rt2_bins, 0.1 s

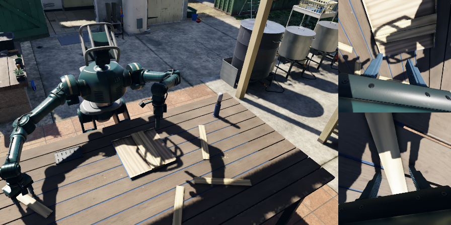R 509 -561 12, 0 -1 -100, 55 -84 0, 65. L 521 140 252, 1 0 -100, -91 42 -1, 55. Base. Camera 1412 -339 1104, -67 41 -61, 48 87 6

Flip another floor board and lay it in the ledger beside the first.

0 128 128 128 128 128 128 131 128 128 128 128 128 128 129 128 128 128
